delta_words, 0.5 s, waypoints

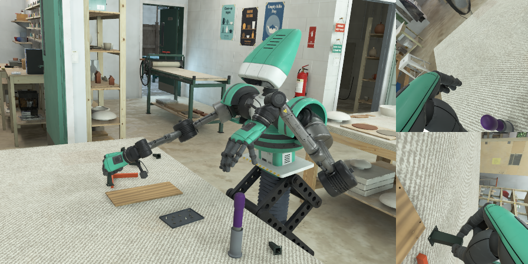R -352 586 1476, -37 65 67, -86 3 -50, 3, tips 16 33 124, 16 57 126, 6 45 63, -10 43 56, -22 42 51. L 145 370 1065, 0 100 0, 87 0 49, 96, tips 15 12 123, 21 -106 124, 4 -106 125, -13 -107 122, -28 -104 102. Base. Camera 686, 1 25 97, 100 -5 0

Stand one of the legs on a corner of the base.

R down 12 tipaway 0 close 3t501512497i502488496m500500500r500500500l500500500 L right 0 B500500500
